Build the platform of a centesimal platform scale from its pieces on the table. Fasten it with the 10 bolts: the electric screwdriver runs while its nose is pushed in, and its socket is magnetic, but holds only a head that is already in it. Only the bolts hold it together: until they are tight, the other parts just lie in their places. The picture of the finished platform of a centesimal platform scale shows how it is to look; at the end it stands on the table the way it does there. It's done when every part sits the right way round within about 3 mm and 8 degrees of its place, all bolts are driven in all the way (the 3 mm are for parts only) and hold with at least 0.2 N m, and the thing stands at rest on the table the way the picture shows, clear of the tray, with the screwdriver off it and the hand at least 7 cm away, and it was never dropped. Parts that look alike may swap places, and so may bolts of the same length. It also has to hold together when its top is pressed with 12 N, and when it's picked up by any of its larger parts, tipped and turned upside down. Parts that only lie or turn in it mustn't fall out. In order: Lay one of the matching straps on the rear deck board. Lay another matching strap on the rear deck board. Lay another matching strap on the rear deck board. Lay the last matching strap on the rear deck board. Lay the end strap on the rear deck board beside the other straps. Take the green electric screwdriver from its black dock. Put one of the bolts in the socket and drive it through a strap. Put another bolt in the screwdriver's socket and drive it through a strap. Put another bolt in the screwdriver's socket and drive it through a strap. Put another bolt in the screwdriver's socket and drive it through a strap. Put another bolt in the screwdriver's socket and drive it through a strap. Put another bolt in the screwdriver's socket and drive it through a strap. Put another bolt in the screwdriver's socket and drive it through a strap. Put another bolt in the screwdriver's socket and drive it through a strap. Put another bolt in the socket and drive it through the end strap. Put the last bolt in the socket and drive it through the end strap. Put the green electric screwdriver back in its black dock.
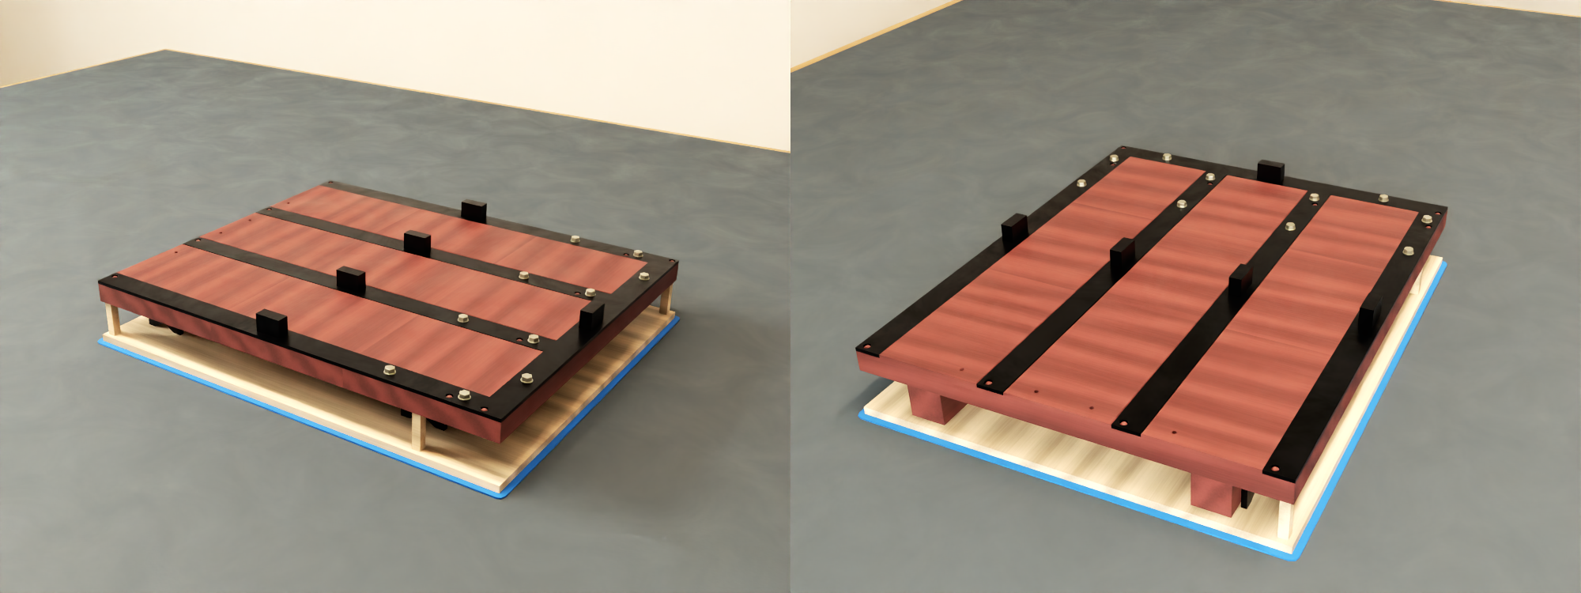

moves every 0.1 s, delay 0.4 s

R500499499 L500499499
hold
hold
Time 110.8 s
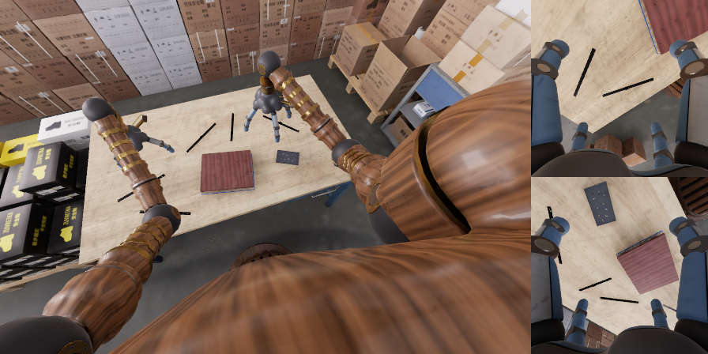C564 R502677408500600500407500462196t500390679i609500679m500609679r391500679e572643340 L364688364500600500593500538196t500610679i610500679m500390679r390500679e418653282 E478564

R500499498
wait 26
E509495
E532480
E560462
E578451
E574454
E550469
hold
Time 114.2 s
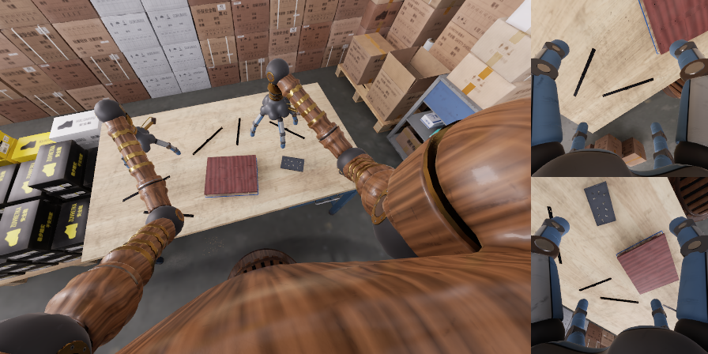C560 R522678406500600500404500473196t500390679i609500679m500609679r391500679e584645330 L379690378500600500596500527196t500610679i610500679m500390679r390500679e425654290 E485560

hold
hold
hold
hold
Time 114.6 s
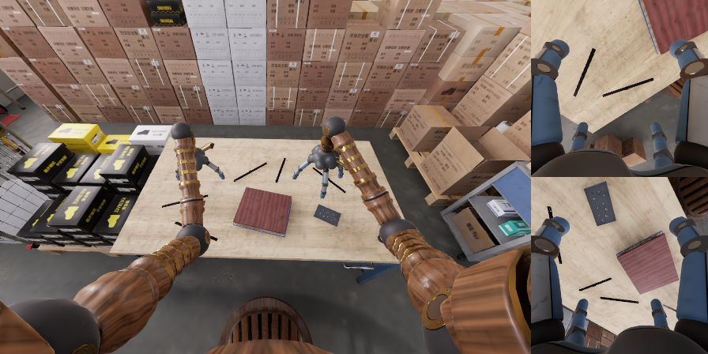C551 R565681393500600500400500498196t500390679i609500679m500609679r391500679e606647304 L419693401500600500600500502196t500610679i610500679m500390679r390500679e441657305 E499551

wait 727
L499499499
L499497501501500500500
L500495503e494497504
L501493505502500500500
L500492506502500500500e489496505
L500491507503500500500e485496505
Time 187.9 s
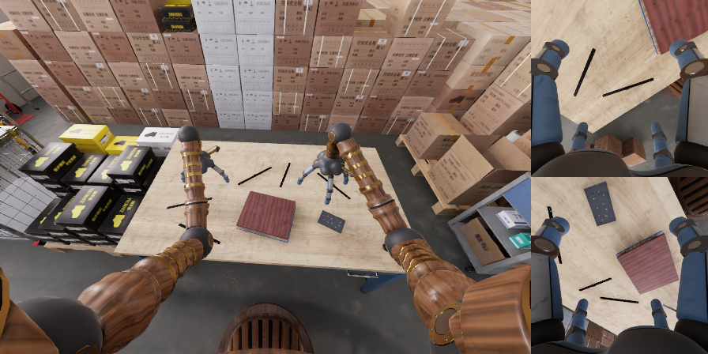C551 R568681392500600500400500500196t500390679i609500679m500609679r391500679e607648302 L422693403500600500600500501196t500610679i610500679m500390679r390500679e443657306 E500550

L499491507e484496505
L500491507503500499500e484495506
L501492506e482495505
L501493504502501499500e481495504
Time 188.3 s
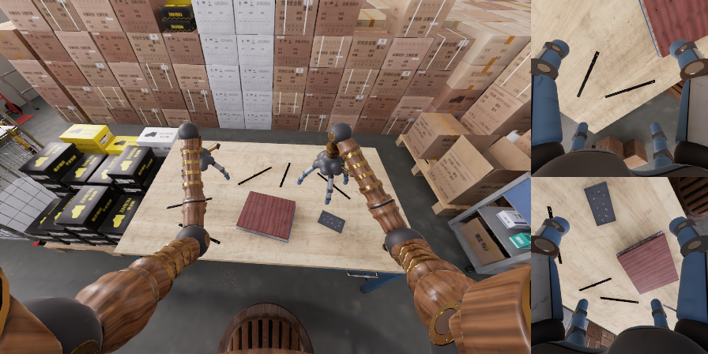C551 R568681392500600500400500500196t500390679i609500679m500609679r391500679e607648302 L423690406499600503600501500196t500610679i610500679m500390679r390500679e440656307 E500550

L500495502e480495503
L500497501e479495502
L500500499e478496502
L499502497e479496501
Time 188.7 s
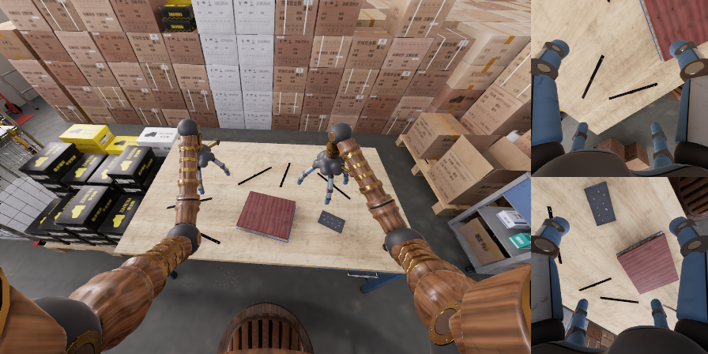C551 R568681391500600500400500500196t500390679i609500679m500609679r391500679e607648302 L423686409499600506600501500196t500610679i610500679m500390679r390500679e432655308 E500550

L499503495499500500500e480495500
L499505493498500500500e480495500
L499507491498500499500e481496499
L498508490498500499500e483497498
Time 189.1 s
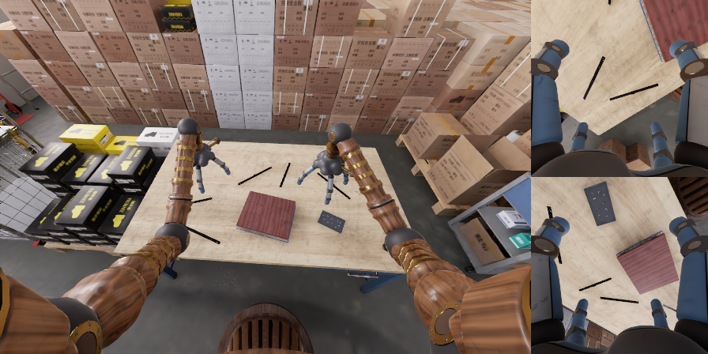C551 R568681391500600500400500500196t500390679i609500679m500609679r391500679e607648302 L424686410499600507600501500196t500610679i610500679m500390679r390500679e421654307 E500550

L498507491498500499500e485496499
L498507491498500499500e488496500
L498506492498499499500e490496500
L499505493498499500500
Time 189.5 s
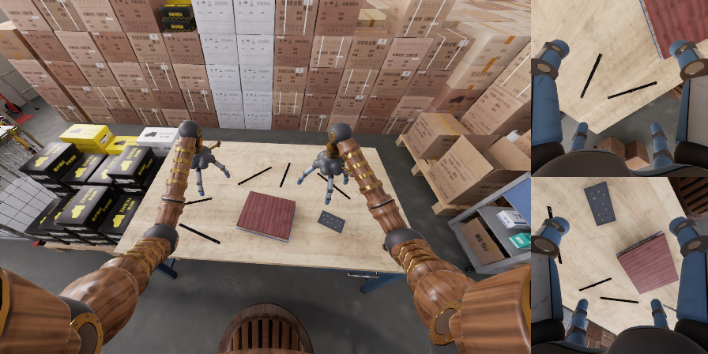C551 R568681391500600500400500500196t500390679i609500679m500609679r391500679e607648302 L423689406499600504600501500196t500610679i610500679m500390679r390500679e413653305 E500550

L499503495e495497502
L500501497
hold
hold
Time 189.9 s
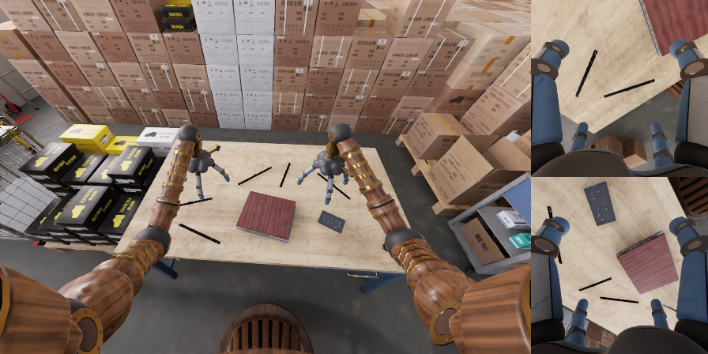C551 R568682392500600500400500500196t500390679i609500679m500609679r391500679e607648302 L423693403499600501600501501196t500610679i610500679m500390679r390500679e409653304 E500550

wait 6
Le493494504
Le484490505
Le479488505
L500499499500500499500e479487505
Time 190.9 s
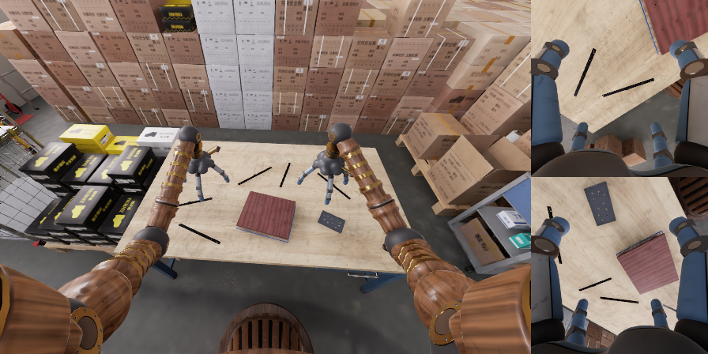C551 R568682392500600500400500500196t500390679i609500679m500609679r391500679e607648302 L423693403499600500600501501196t500610679i610500679m500390679r390500679e408653304 E500550

Le479485506
Le478484506
Le478483506
Le479481506
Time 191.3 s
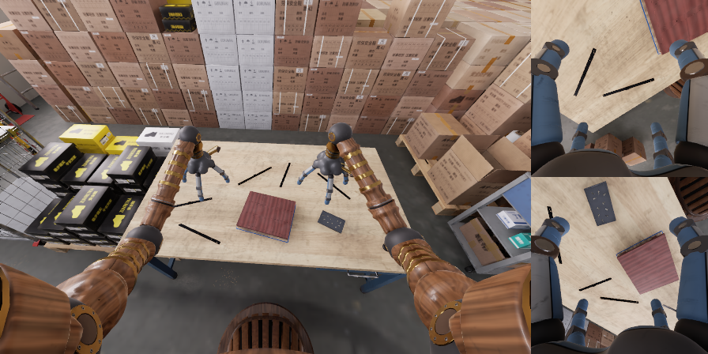C551 R568682392500600500400500500196t500390679i609500679m500609679r391500679e607648302 L423693403499600500600501501196t500610679i610500679m500390679r390500679e402650304 E500550

Le480480507
L499499498e480479507
Le481478508
Le482476509
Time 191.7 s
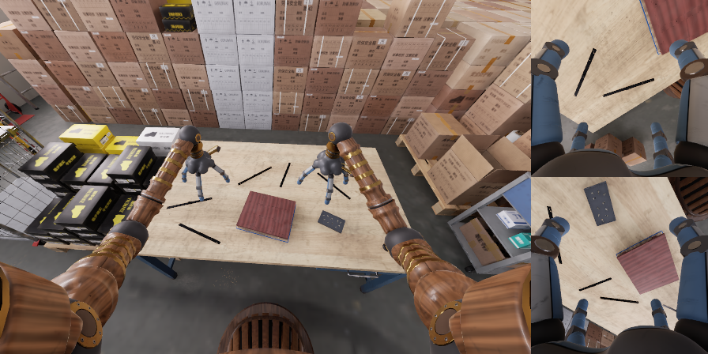C551 R568681392500600500400500500196t500390679i609500679m500609679r391500679e607648302 L423693403499600500600501501196t500610679i610500679m500390679r390500679e390642306 E500550

Le483474510
Le484473511
Le485473511
Le487472511
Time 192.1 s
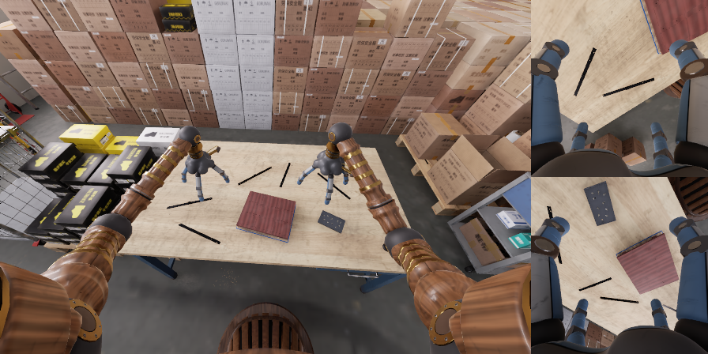C551 R568681392500600500400500500196t500390679i609500679m500609679r391500679e608648302 L423693403499600500600501501196t500610679i610500679m500390679r390500679e383636307 E500550

Le489470512
Le490470512
Le492470513
Le494469513
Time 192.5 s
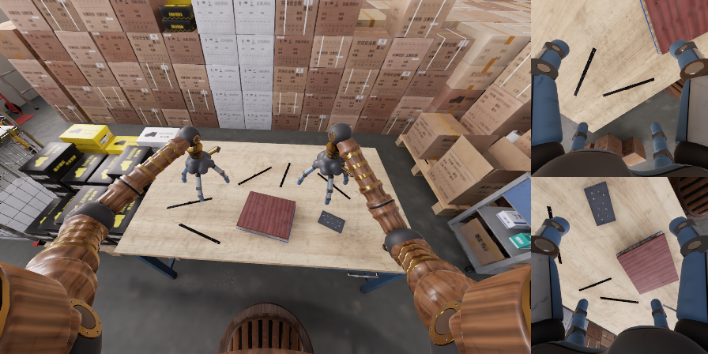C551 R568681391500600500400500500196t500390679i609500679m500609679r391500679e608648302 L423693403499600500600501501196t500610679i610500679m500390679r390500679e375624310 E500550

Le496468513
Le498469513
Le500469514
Le502479511
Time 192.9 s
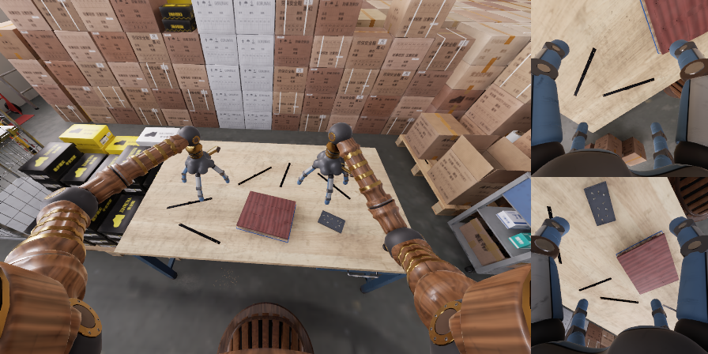C551 R568681391500600500400500500196t500390679i609500679m500609679r391500679e608648302 L423693403499600500600501501196t500610679i610500679m500390679r390500679e368607315 E500550

hold
hold
hold
hold
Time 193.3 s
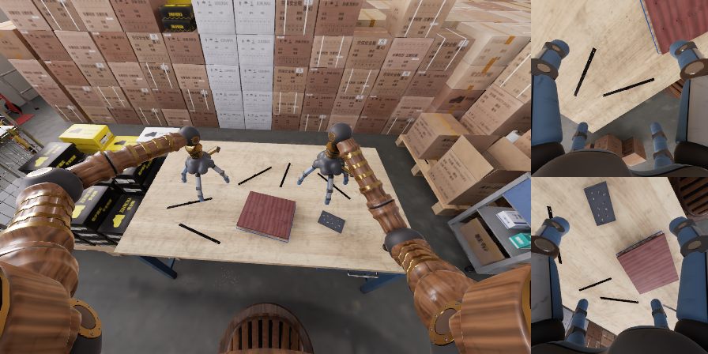C551 R568681391500600500400500500196t500390679i609500679m500609679r391500679e608648302 L423693403499600500600501501196t500610679i610500679m500390679r390500679e366594319 E500550

hold
hold
hold
hold
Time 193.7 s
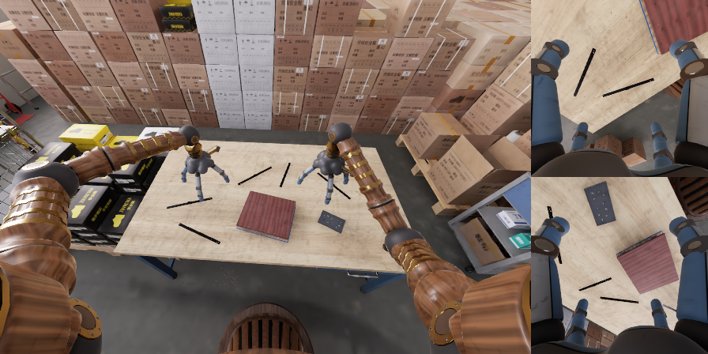C551 R568681391500600500400500500196t500390679i609500679m500609679r391500679e608648302 L423693403500600500600500501196t500610679i610500679m500390679r390500679e366594319 E500550

Li503500499r497500499
Li514500494r486500494
Li519500491r481500491
Li524500487r476500487
Li518500489r482500489
Li516500489r484500489
Li511500491r489500491
Li507500494r493500494
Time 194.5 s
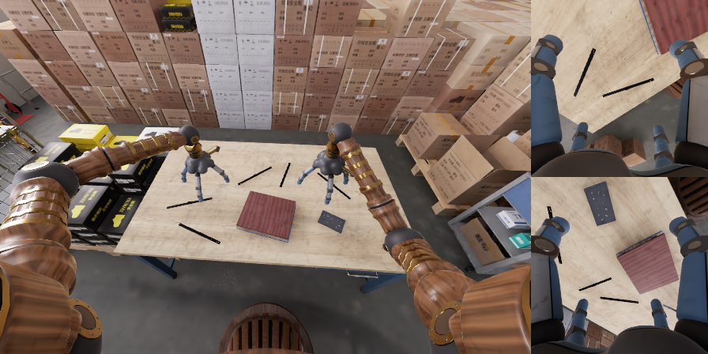C551 R568681391500600500400500500196t500390679i609500679m500609679r391500679e608648302 L423693403500600500600500501196t500610679i621500674m500390679r379500674e366594319 E500550

hold
hold
hold
hold
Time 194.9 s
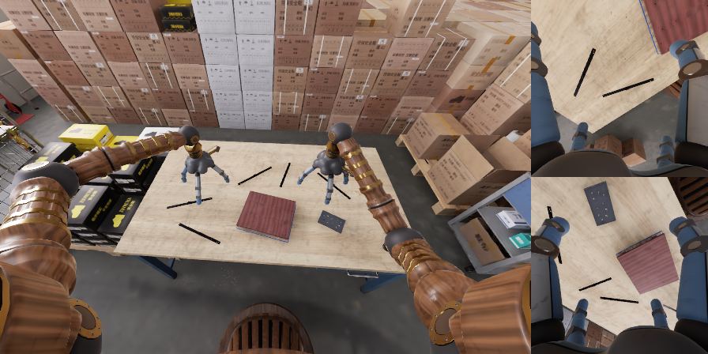C551 R568681391500600500400500500196t500390679i609500679m500609679r391500679e608648302 L423693403500600500600500501196t500610679i643500660m500390679r357500660e366594319 E500550

Re509490504
Re518482506
R501499499e521480507
Re521479508
Re520478508
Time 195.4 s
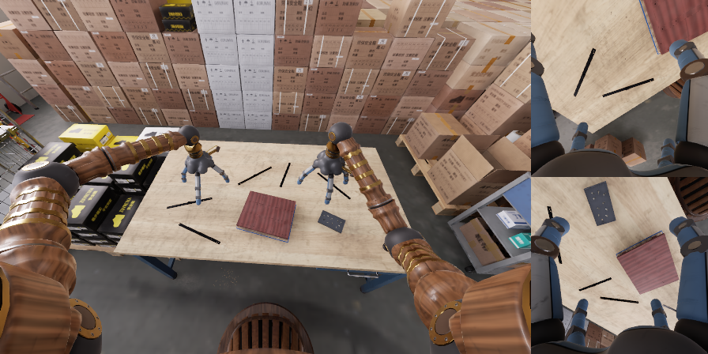C551 R568681391500600500400500500196t500390679i609500679m500609679r391500679e608648302 L423693403500600500600500501196t500610679i646500658m500390679r354500658e366594319 E500550

Re519477508
Re519475508
Re518474509
Re517473509
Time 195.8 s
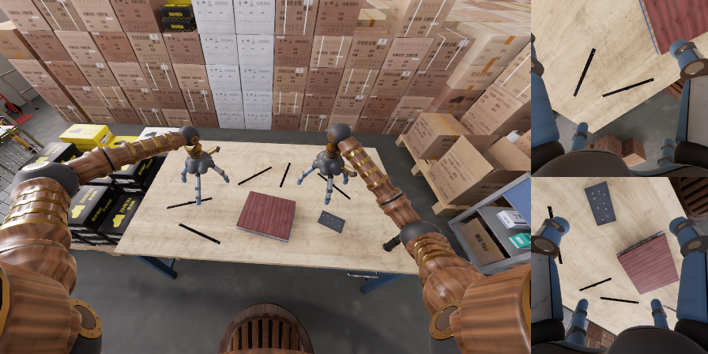C551 R568682392501600500400501500196t500390679i609500679m500609679r391500679e619638305 L423693403500600500600500501196t500610679i646500658m500390679r354500658e366595319 E500550

Re515472509
Re514471510
Re513471510
Re511470510
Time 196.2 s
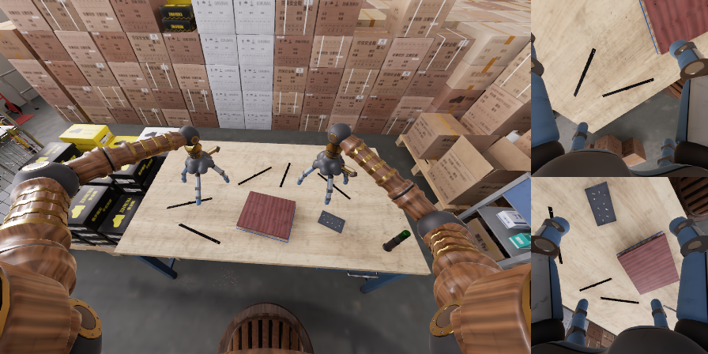C551 R568682391501600500400501500196t500390679i609500679m500609679r391500679e625630307 L423693403500600500600500501196t500610679i646500658m500390679r354500658e366594319 E500550

Re509469511
Re508468511
Re506468511
Re504468512
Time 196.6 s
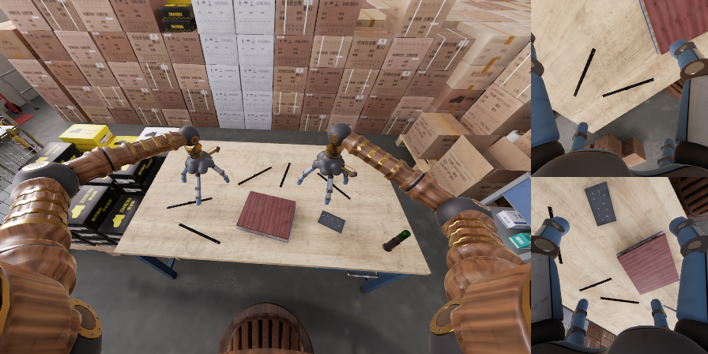C551 R568682391501600500400501500196t500390679i609500679m500609679r391500679e633617310 L423693403500600500600500501196t500610679i646500658m500390679r354500658e366595319 E500550

Re503468512
Re501467512
Re499475509
hold
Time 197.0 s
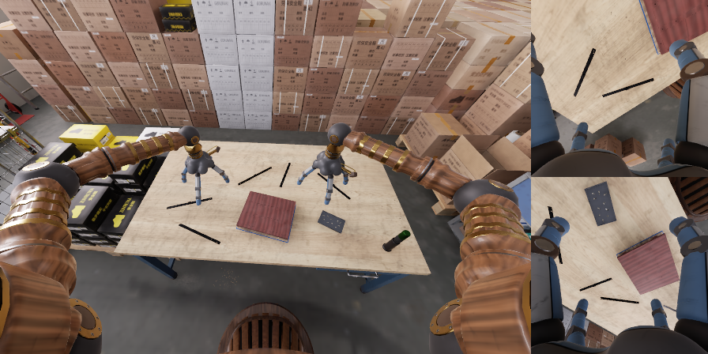C551 R568682391501600500400501500196t500390679i609500679m500609679r391500679e637603314 L423693403500600500600500501196t500610679i646500658m500390679r354500658e366595319 E500550

hold
hold
hold
hold
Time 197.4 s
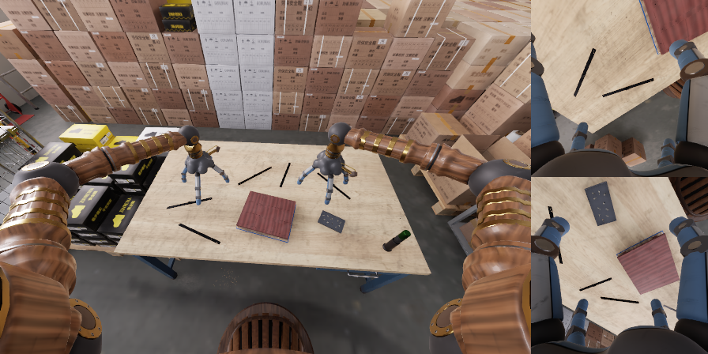C551 R568681391500600500400500500196t500390679i609500679m500609679r391500679e639589318 L423693403500600500600500501196t500610679i646500658m500390679r354500658e366594319 E500550

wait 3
Ri501500500r499500500
Ri507500497r493500497
Ri517500492r483500492
Ri526500486r474500486
Ri525500485r475500485
Ri520500486r480500486
hold
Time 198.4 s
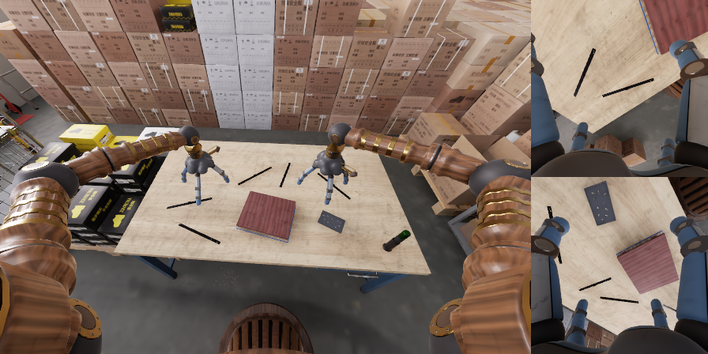C551 R568681391500600500400500500196t500390679i613500678m500609679r387500678e639589318 L423693403500600500600500501196t500610679i646500658m500390679r354500658e366594319 E500550

Ri506500495r494500495
hold
hold
hold
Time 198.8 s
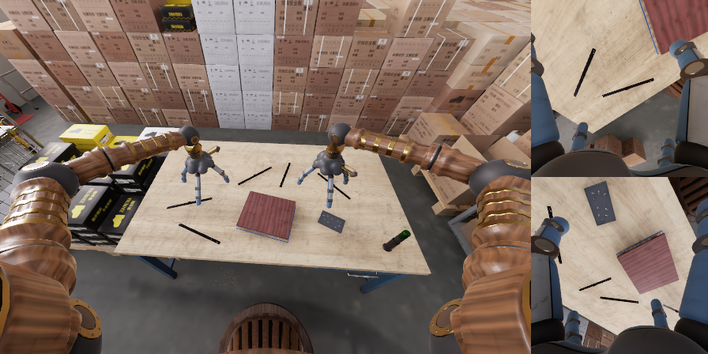C551 R568681391500600500400500500196t500390679i640500662m500609679r360500662e639589318 L423693403500600500600500501196t500610679i646500658m500390679r354500658e366594319 E500550

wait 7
R504498496 L497498500500503500500t500495500m500505500
R511495491 L490497502500508500500
R519491485 L484496504500512500500t500490500m500509500
R526487480e519491481 L479494505500516500500t500490500m500511500
R531485476 L475493506500520500500t500491500m500511500
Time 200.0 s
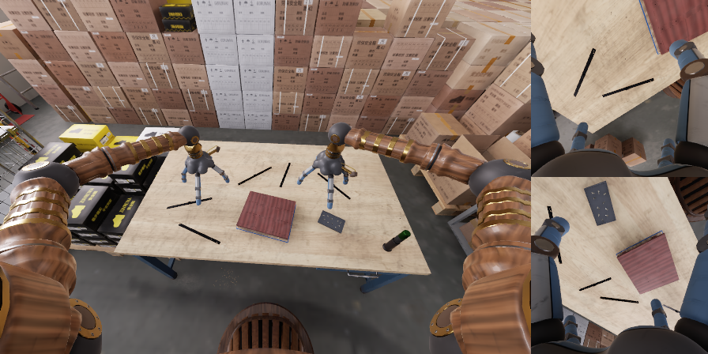C551 R568681391500600500400500500196t500390679i645500658m500609679r354500658e639589318 L423693403500600500600500501196t500610679i646500658m500390679r354500658e366594319 E500550

R533484474 L471493508500523500500t500494500m500511500e499493501
R534485474 L470494509500524500500t500495500m500511500
R535486475 L468494510500524500500t500495500m500511500
R534487475e519489471 L468495510500524500500t500493500m500511500e500495502
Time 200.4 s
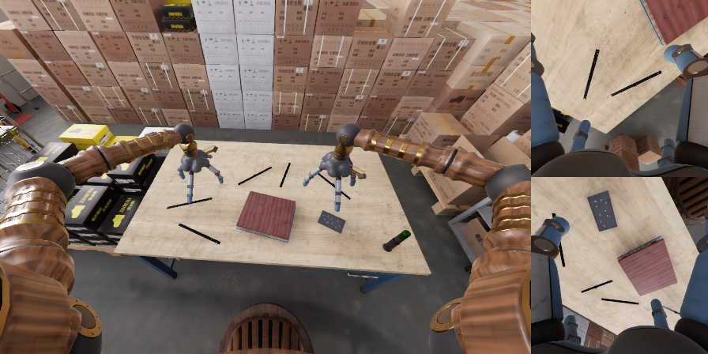C551 R575678386500600500400500500196t500390679i645500658m500609679r354500658e646586310 L416692405500600500598500483179t500599679i646500658m500401679r354500658e364593318 E500550

R532486475 L469494509501524500500t500492500m500511500
R529486477 L469494509501524500500t500492500m500511500
R524488480 L468493510500524500500t500492500m500512500
R518491484 L469494510500523501500t500492500m500512500e506496507
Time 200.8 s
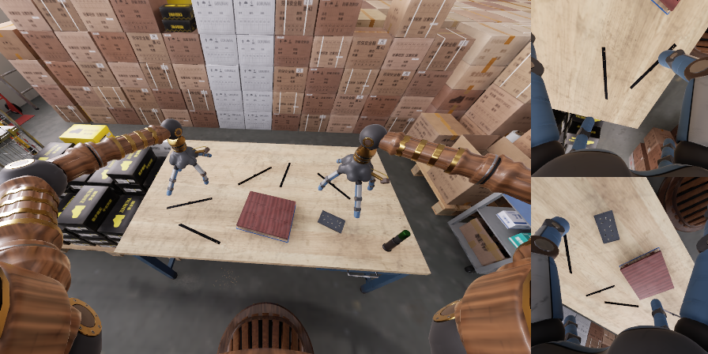C551 R590672375500600500400500499196t500390679i646500658m500609679r354500658e657582296 L403689409500600499586500448157t500591679i646500658m500415679r354500658e362590317 E500550

R513494489 L472495509501521501500t500492500m500512500
R507496494 L476495507501519500500t500492500m500512500
R502498497 L481495504500515500500t500492500m500512500
L485495503500511501500t500489500m500512500
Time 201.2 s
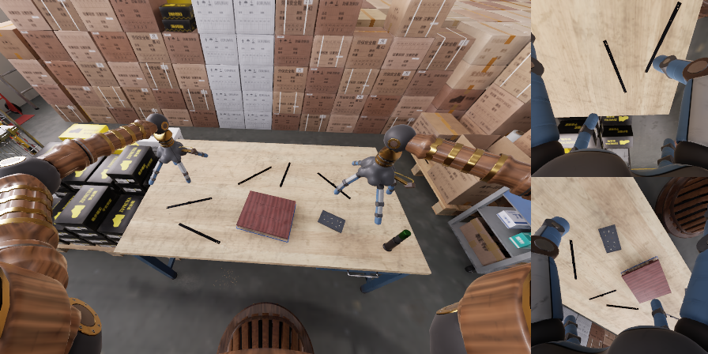C551 R603665366500600500400500499196t500390679i646500658m500609679r354500658e664577282 L389686414501600499560499420134t500581679i646500658m500428679r354500657e361588317 E500550

L489496502500508501500t500488500m500513500
L493498501500505500500t500488500m500513500
Lt500487500m500513500
L499499498t500487500m500513500
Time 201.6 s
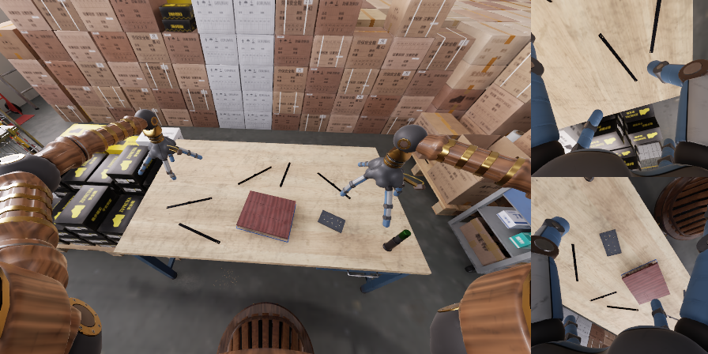C551 R607663363500600500400500499196t500390679i646500658m500609679r354500658e666575278 L378684418501600500534499406109t500571679i646500658m500442679r354500657e361586317 E500550

L500499498501500501500t500487500m500513500
Lt500487499m500513499
L500499499500500500500t500487499m500507499
Lt500487500m500506500
